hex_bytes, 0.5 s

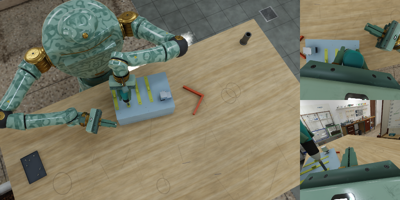R -172 1157 265, 98 3 -17, -17 1 -99, 2. L -118 1088 378, 3 91 -40, -100 2 -4, 32. Base. Camera 1384, 0 95 32, 100 0 0

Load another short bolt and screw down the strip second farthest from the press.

800800800800800800FFF7EE8568318767DB84BFDC800800800
